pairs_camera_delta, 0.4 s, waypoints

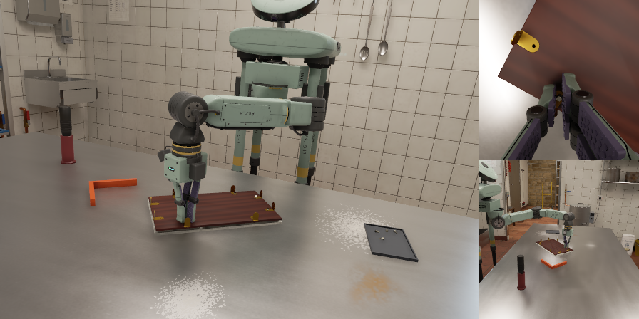R -129 126 821, -8 95 30, 62 -19 76, 6. Base. Camera 403, 8 -95 -29

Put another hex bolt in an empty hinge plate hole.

position x=+0 y=+2 z=+1 rotation rx=-0.3 ry=-0.1 rz=+0.1 grip=-6 | base forward=+0 left=+0 turn_left=+0.0
